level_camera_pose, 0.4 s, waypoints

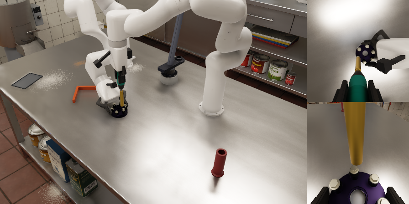R -171 838 1099, 53 51 -68, -79 0 -62, 84. L -144 635 1067, -1 100 0, -46 0 89, 32. Camera 861, 0 59 81, 100 0 0
R457709525553551432421500438084 L464659517499600500454500589032

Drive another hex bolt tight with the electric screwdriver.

R457709525553551432421500439080 L465659517499600500455500589000
